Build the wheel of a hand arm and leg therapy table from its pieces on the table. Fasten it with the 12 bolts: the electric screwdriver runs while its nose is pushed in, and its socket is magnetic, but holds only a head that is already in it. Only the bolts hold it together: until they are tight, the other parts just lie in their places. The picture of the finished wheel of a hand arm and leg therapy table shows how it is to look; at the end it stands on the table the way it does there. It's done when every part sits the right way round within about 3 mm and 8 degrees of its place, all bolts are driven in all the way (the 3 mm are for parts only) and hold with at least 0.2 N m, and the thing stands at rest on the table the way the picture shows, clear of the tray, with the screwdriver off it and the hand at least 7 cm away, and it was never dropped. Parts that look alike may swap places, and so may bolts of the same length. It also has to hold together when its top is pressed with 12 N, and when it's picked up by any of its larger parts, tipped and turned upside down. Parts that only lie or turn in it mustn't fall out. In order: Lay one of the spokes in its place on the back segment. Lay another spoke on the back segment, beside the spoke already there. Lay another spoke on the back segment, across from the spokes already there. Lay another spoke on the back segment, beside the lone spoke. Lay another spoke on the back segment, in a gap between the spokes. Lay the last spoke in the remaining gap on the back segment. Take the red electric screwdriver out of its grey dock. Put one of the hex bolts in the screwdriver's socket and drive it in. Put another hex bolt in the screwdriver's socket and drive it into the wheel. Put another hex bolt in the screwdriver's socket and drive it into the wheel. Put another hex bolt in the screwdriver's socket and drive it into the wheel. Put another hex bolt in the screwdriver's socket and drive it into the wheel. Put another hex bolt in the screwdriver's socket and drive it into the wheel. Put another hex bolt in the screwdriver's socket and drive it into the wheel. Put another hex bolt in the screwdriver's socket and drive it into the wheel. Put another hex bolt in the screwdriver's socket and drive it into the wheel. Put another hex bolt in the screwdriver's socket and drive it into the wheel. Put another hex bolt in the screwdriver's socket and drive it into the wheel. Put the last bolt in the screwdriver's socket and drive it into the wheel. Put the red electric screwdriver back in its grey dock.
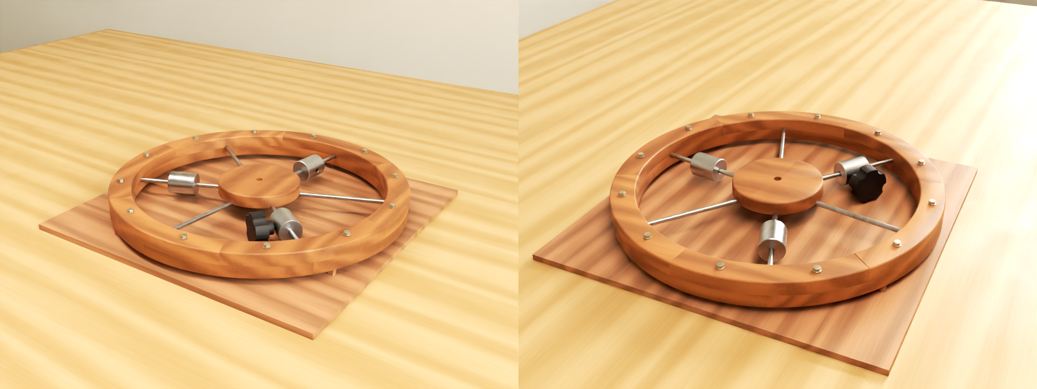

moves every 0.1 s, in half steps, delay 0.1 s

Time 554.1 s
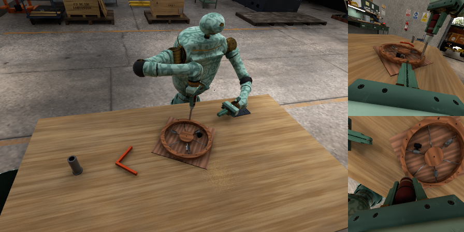C541 R543674480509599495452500412035e467627492 L587699484417509445445500583002e660692581

R527464505500510500500
R546454503500520500500
R560454506500530500500
R574460504498538501500
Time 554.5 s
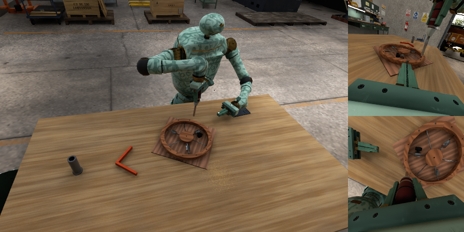C541 R552666481508600494440500420035e476621487 L587699484417509445444500583002e661692581

R583464504498544501500
R587468507499546498500
R585472508499546498500
R579476506499542498500
